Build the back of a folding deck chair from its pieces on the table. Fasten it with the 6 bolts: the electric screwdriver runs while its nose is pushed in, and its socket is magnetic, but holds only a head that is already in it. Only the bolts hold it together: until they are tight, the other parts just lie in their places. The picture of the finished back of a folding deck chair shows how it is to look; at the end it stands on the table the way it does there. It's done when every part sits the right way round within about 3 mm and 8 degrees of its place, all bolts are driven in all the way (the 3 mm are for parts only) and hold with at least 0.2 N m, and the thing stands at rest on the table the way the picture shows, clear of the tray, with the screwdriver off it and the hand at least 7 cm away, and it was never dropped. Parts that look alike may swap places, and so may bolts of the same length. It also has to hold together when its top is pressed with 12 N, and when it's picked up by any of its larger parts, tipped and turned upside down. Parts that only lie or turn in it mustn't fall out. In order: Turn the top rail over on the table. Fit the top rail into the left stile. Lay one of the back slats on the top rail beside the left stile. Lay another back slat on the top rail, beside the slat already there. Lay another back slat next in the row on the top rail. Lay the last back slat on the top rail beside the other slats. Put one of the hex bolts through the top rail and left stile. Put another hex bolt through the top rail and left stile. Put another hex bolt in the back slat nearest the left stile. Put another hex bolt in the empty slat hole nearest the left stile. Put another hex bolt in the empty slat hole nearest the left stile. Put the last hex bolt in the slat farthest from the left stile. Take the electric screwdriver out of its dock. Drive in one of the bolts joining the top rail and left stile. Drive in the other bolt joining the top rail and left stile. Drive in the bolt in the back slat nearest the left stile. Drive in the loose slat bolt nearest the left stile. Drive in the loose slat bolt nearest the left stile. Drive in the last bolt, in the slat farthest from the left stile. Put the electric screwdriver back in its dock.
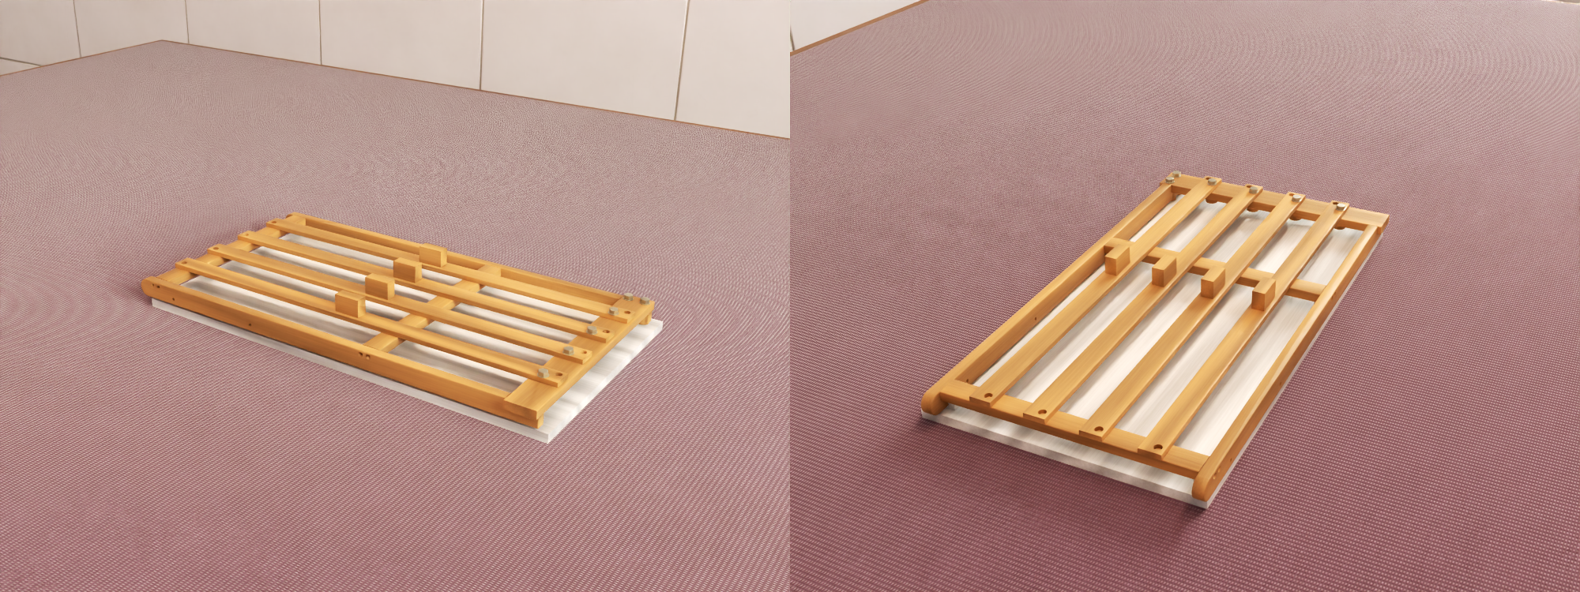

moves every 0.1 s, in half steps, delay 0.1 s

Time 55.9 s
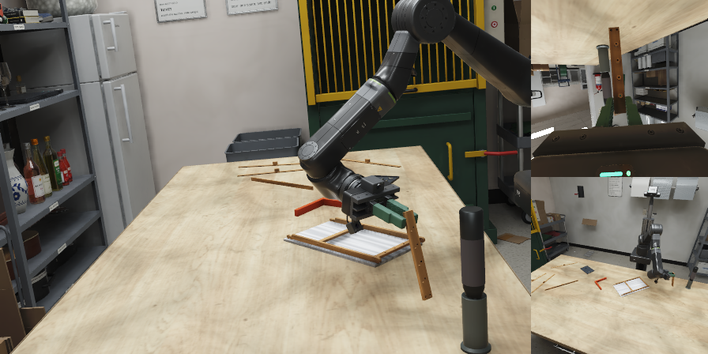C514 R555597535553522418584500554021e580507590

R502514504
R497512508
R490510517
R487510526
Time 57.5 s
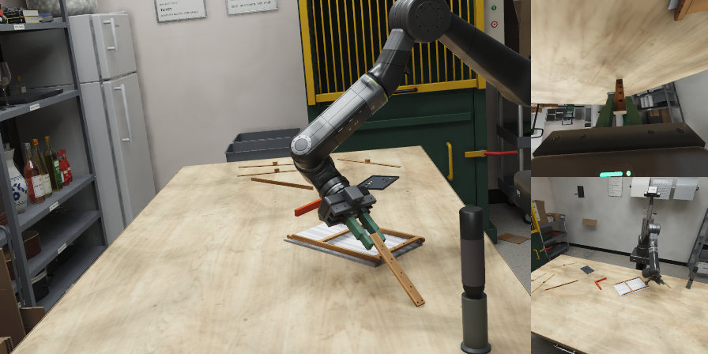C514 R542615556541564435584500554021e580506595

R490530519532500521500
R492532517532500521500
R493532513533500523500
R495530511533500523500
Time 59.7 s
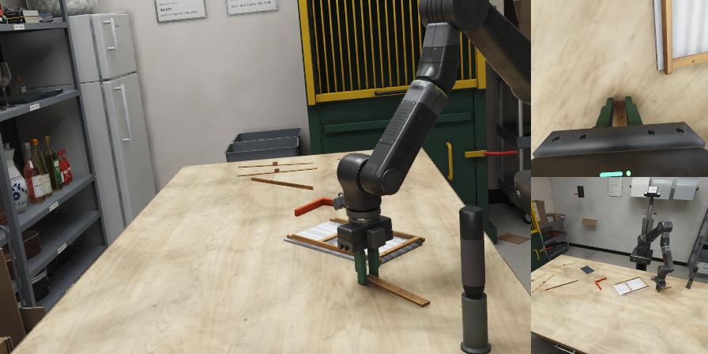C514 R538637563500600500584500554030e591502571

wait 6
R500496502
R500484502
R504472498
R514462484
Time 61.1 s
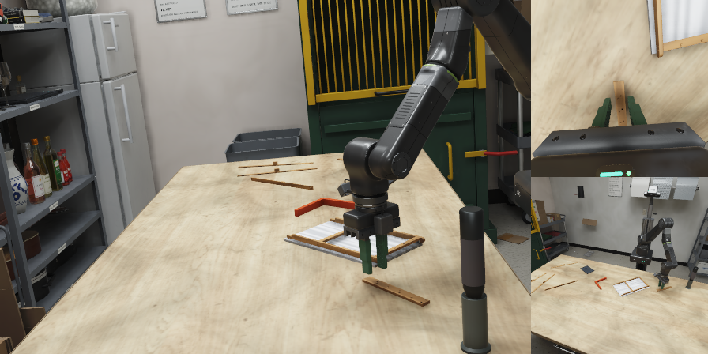C514 R542628556500600500584500554030e597495569

R516488478
R509492489
R508496495
R504498500
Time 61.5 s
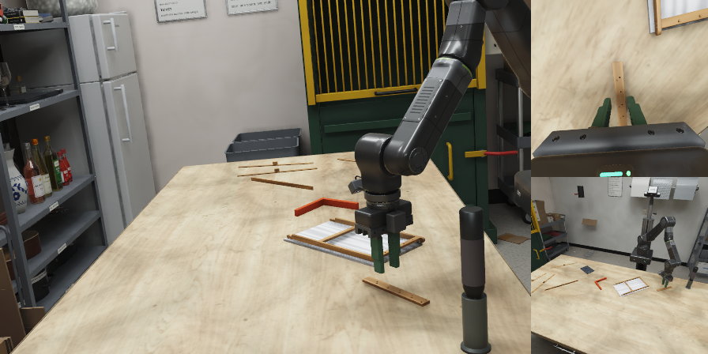C514 R546625549500600500584500554030e601493566

R502498500
hold
R502498502
hold
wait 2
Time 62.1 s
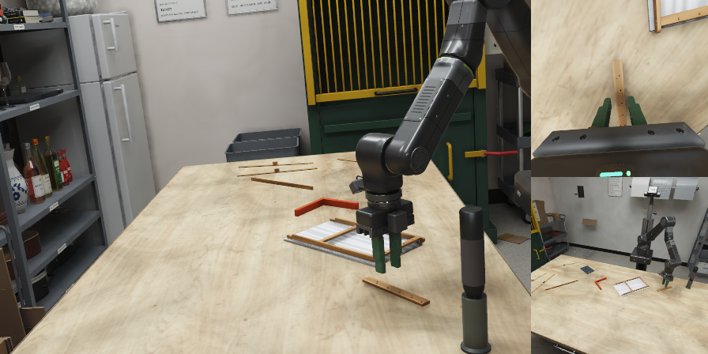C514 R547625549500600500584500554030e601493566

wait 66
R502500502500500500503
R504508500
R508520495
R509536491
R509546489500502500497
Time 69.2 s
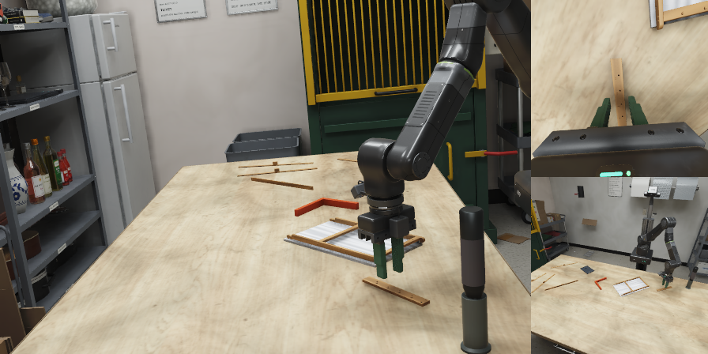C514 R548628548500600500584500553033e601495565

R507538493
R504522498
R504510502
R502506502
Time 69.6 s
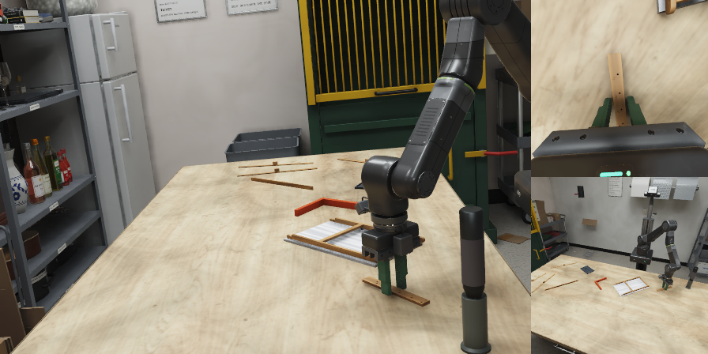C514 R549636547501600501585499553029e598500561

hold
hold
R502498500500500500497
R502498500500500500496
R502498502500500500508
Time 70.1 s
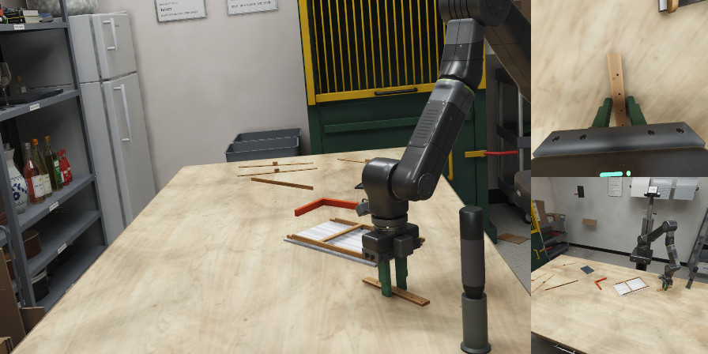C514 R549637547501600501585499553029e598501561

hold
R502498502500500500497
hold
hold
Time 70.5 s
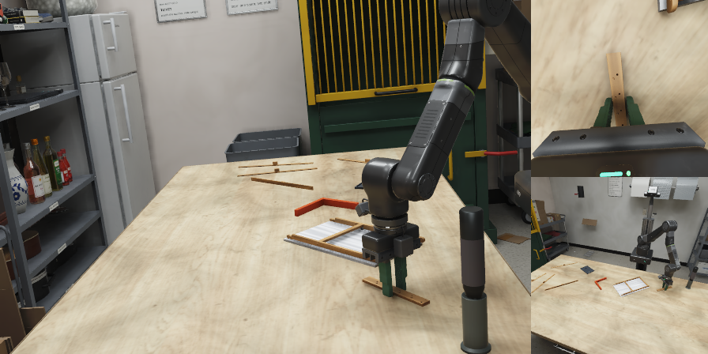C514 R549637547501600501585499553027e598501561

hold
R500498502500500500497
hold
hold
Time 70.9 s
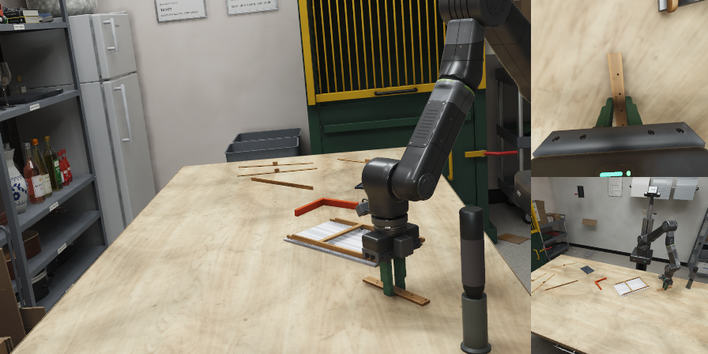C514 R549637547501600501585499553021e598501561

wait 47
R502496502
R502484502
R500468504
R498444514498504500500
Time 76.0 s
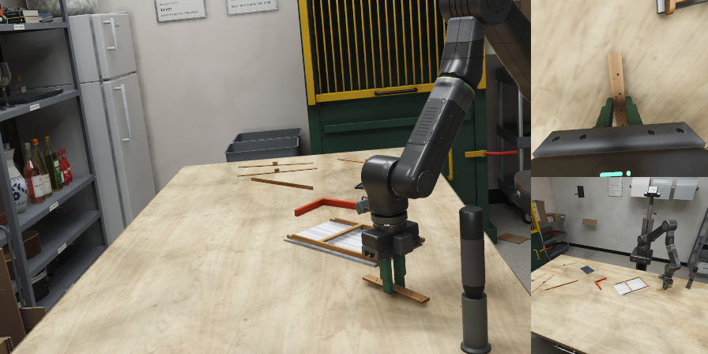C514 R549635547501600501585499553021e598500562

R491428531498510500500
R483442560500522500500
R477468585500532500500
R472486596500536500500
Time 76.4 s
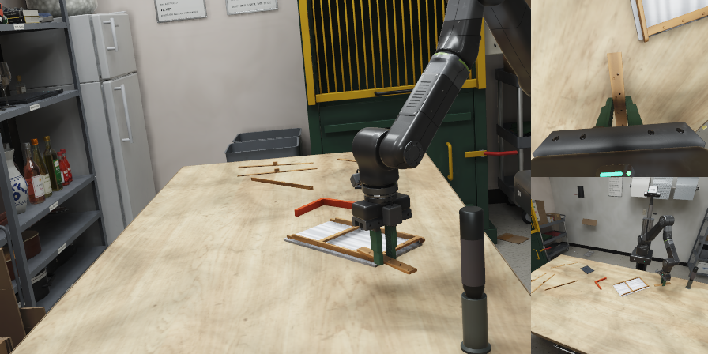C514 R545622559501600500592500539021e600490573

R471496600500536500500
R473500600500536500500
R473502598502538500500
R471500598502538500500
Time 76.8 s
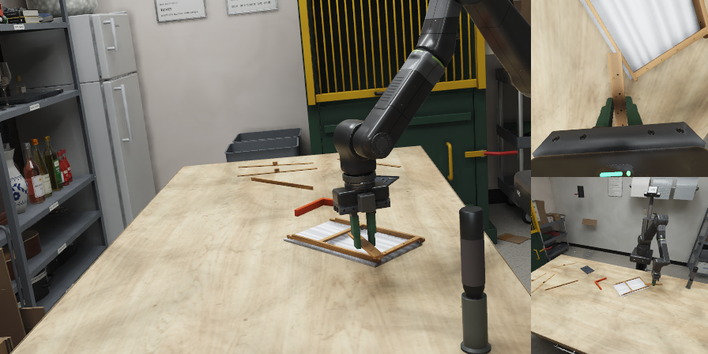C514 R538622581501600500599499511021e595490585

R471500598500536500500
R471500598500536500500
R473498598500538500500
R471498600500538500500
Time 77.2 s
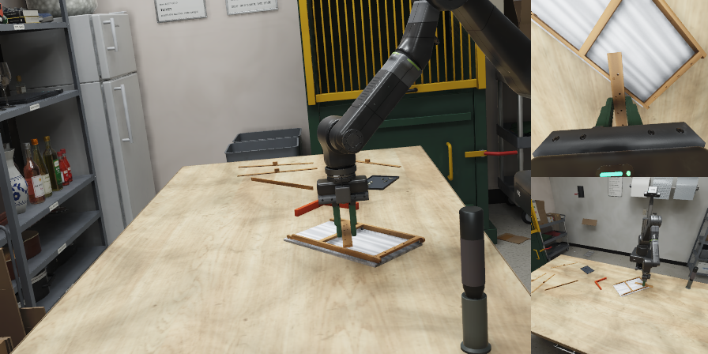C514 R532622600501600499599498486021e591492594

R471500602502536500500
R469502602502536500500
R469500600500538500500
R469500600500538500500
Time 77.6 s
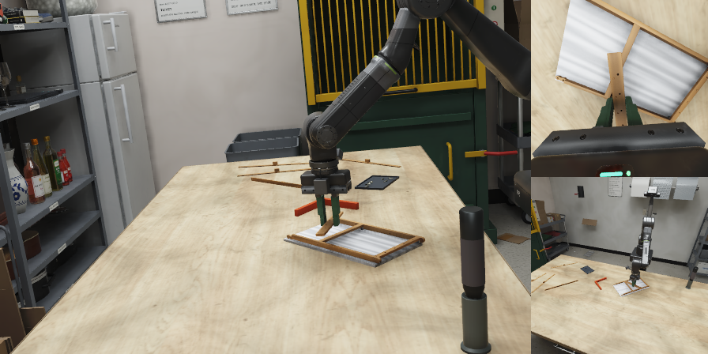C514 R524622625502600498589498455021e585496611

R471502600502536500500
R471502598502536500500
R470504596500536500500
R473516585500534500500
